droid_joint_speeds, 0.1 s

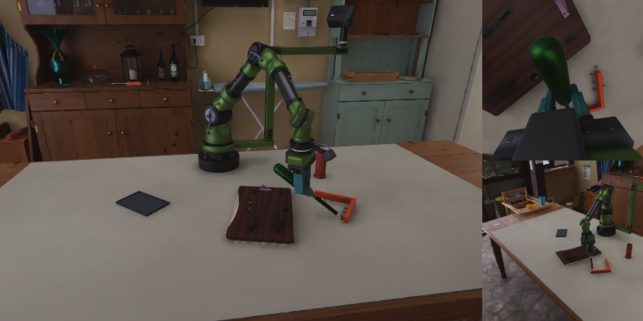R joints -43 39 -27 89 8 74 117, 409 219 80, -11 11 -99, -74 65 15, 32. Camera 1257 -93 507, -92 14 -36, 15 99 0

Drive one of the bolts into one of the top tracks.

[0.01, 0.07, 0.01, -0.05, 0.03, -0.02, 0.00, 0.76]
